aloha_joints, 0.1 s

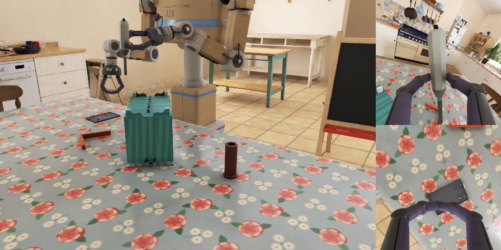R joints 0 0 -8 109 16 -100 25, 346 -248 125, 15 6 -99, 84 -54 9, 0, tips 0 -8 129, 0 6 130. L joints 9 3 -21 120 -2 -45 124, 521 106 404, 92 -35 -15, -25 -85 45, 23, tips 0 20 145, 0 -19 146. Torso joints 636. Base. Camera 1268 1015 494, -72 -61 -33, -64 77 -1
[0.149, 0.056, -0.371, 2.094, -0.029, -0.791, 2.170, 0.18, 0.000, 0.020, 0.145, 0.000, -0.019, 0.146, -0.002, 0.007, -0.134, 1.911, 0.275, -1.753, 0.442, 0.00, 0.000, -0.008, 0.129, 0.000, 0.006, 0.130, 0.636, 0.000, 0.000, 0.000]

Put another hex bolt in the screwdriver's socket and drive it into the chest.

[0.152, 0.044, -0.346, 2.108, -0.043, -0.842, 2.233, 0.07, 0.000, -0.005, 0.134, 0.000, 0.020, 0.122, 0.011, -0.011, -0.225, 2.005, 0.288, -1.751, 0.540, 0.00, 0.000, -0.003, 0.127, 0.000, -0.001, 0.126, 0.636, 0.000, 0.000, 0.000]
